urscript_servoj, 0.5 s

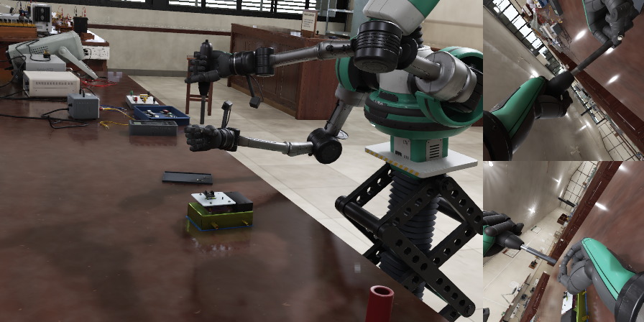R joints 16 16 0 93 113 -36 9, 592 -150 177, 24 94 24, 97 -24 0, 0, tips 18 40 106, 19 53 108, 7 44 64, -10 43 57, -22 41 52. L joints 119 11 -111 88 14 -28 10, 653 -154 333, 99 -8 -11, 9 98 15, 0, tips 35 -64 103, 20 -39 66, 6 -38 66, -9 -34 62, -22 -32 59. Torso joints 211. Base. Camera 1105 1400 540, -37 -89 -26, -93 36 8
servoj([0.2725, 0.2820, -0.0041, 1.6277, 1.9643, -0.6335, 0.1557]) # right
rq_move(255) # right
set_thumb([0.018, 0.040, 0.106]) # right
set_index([0.019, 0.053, 0.108]) # right
set_middle([0.007, 0.044, 0.064]) # right
set_ring([-0.010, 0.043, 0.057]) # right
set_little([-0.022, 0.041, 0.052]) # right
servoj([2.0853, 0.2002, -1.9306, 1.5328, 0.2484, -0.4867, 0.1687]) # left
rq_move(255) # left
set_thumb([0.035, -0.064, 0.103]) # left
set_index([0.020, -0.039, 0.066]) # left
set_middle([0.006, -0.038, 0.066]) # left
set_ring([-0.009, -0.034, 0.062]) # left
set_little([-0.022, -0.032, 0.059]) # left
set_torso([0.211])
set_base([0.000, 0.000, 0.0000])

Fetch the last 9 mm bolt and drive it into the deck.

servoj([0.2839, 0.3070, -0.0037, 1.6313, 1.9717, -0.6599, 0.1852]) # right
set_thumb([0.018, 0.044, 0.104]) # right
set_index([0.020, 0.049, 0.106]) # right
set_middle([0.007, 0.044, 0.065]) # right
set_ring([-0.010, 0.042, 0.058]) # right
set_little([-0.021, 0.041, 0.052]) # right
servoj([2.0909, 0.2002, -1.9330, 1.5334, 0.2605, -0.4834, 0.1677]) # left
set_thumb([0.034, -0.065, 0.102]) # left
set_index([0.020, -0.046, 0.058]) # left
set_middle([0.005, -0.045, 0.059]) # left
set_ring([-0.011, -0.042, 0.055]) # left
set_little([-0.023, -0.041, 0.047]) # left
